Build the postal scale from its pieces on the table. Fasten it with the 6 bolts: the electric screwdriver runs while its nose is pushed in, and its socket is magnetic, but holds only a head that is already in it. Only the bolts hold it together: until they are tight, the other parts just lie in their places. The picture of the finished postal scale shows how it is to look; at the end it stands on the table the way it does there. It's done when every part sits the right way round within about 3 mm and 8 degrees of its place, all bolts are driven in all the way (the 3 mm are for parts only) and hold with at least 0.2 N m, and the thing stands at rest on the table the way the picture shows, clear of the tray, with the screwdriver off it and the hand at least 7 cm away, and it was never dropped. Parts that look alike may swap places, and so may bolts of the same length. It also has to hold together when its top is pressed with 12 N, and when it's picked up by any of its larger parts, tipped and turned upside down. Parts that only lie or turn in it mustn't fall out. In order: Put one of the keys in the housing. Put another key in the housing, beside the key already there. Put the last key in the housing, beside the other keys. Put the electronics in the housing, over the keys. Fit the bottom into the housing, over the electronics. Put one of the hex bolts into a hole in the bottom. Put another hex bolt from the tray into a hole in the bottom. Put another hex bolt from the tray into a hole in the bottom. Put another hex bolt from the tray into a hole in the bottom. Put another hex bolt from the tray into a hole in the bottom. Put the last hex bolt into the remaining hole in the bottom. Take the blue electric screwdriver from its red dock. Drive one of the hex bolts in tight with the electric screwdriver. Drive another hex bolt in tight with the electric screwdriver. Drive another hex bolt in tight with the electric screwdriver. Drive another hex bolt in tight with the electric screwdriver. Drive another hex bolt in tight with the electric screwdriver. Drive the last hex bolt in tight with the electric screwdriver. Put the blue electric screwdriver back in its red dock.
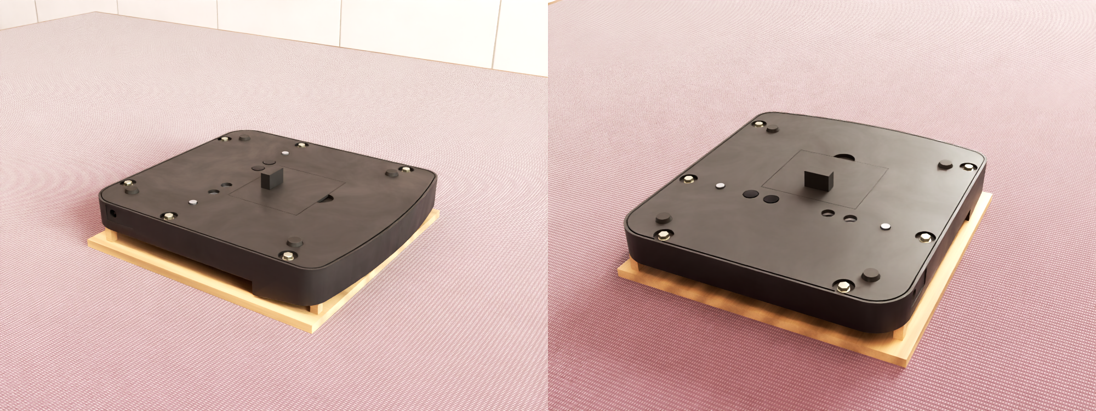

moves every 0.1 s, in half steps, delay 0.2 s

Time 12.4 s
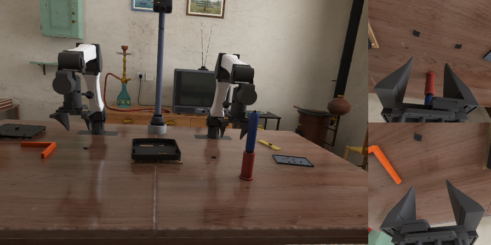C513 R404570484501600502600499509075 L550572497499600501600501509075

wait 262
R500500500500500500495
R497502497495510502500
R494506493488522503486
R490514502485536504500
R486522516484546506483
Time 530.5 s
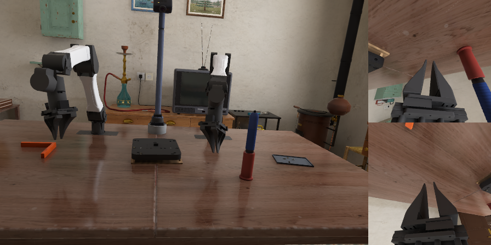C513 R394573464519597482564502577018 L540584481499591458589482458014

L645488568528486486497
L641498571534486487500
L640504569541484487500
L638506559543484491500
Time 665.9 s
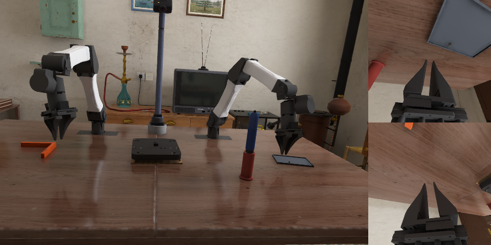C513 R394574464519597483564501577018 L608586496504596473599499512013

L519556532509498510500
L501550522507500510500
L492540514
hold
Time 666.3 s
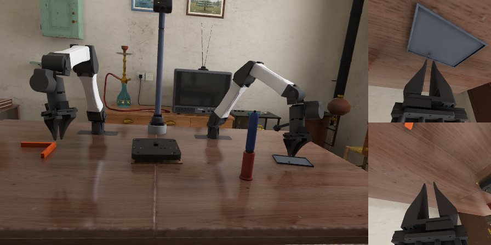C513 R394574464519597483564501577018 L614592502502597476599502516013

L494526504
hold
hold
hold
hold
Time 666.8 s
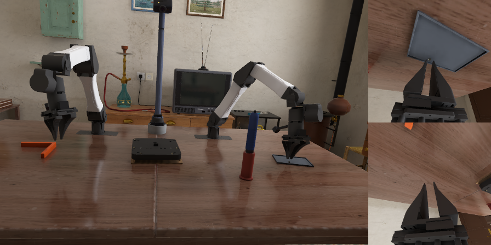C513 R394574464519597483564501577018 L614593502502597477599502516013

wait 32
L495516502505502504500
L496514500508500501500
L494514499511498500500
L496516500513498499500
L495516496513498499500
L496518494513498499500
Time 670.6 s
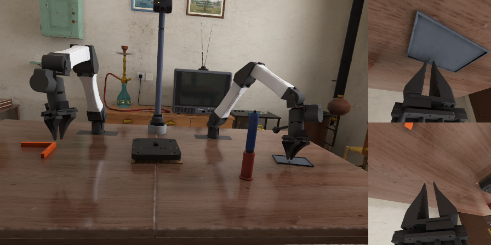C513 R394574464519597483564501577018 L613594503501598478599502516013

L498518495
L498518499511496500500
hold
L499512497
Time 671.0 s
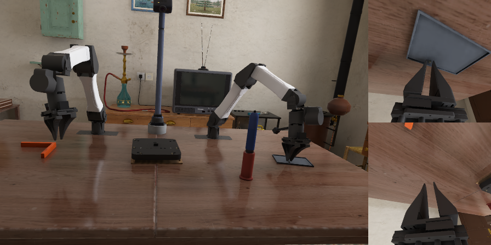C513 R394574464519597483564501577018 L613595502502598482599501516013

L498510495506498501500
L498510495
hold
hold
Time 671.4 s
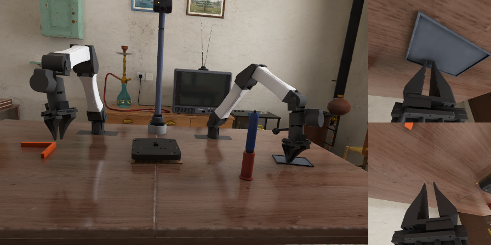C513 R394574464519597483564501577018 L613596502502599485598500517013

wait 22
L498508495
L499500497500500500500
L501496498498500499497
L501494498
L501494498498500499497
